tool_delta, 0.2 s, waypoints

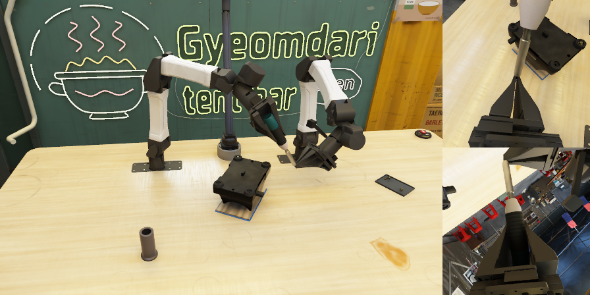R 179 498 951, 56 40 -72, 80 -48 36, 31. L 253 608 962, -69 63 -35, -32 16 93, 3. Camera 761, 0 49 87, 100 -1 0

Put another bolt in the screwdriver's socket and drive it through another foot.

R500500500500500500489 L500500500500500500497
